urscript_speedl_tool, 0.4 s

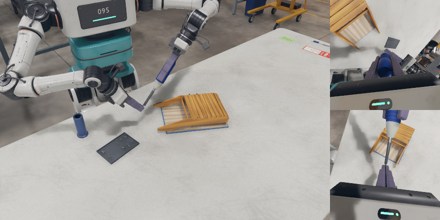R -107 690 861, 55 78 31, 50 -1 -86, 1. L -15 577 915, -53 79 -32, -14 -45 -88, 37. Base. Camera 809, 0 63 77, 100 0 0

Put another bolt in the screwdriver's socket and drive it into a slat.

speedl(in_tool([0.000, 0.000, 0.000, 0.00, 0.00, 0.00]), a=5) # right
rq_move(255) # right
speedl(in_tool([0.001, -0.001, 0.002, 0.01, -0.01, -0.58]), a=5) # left
rq_move(201) # left
set_base([0.000, 0.000, 0.000])
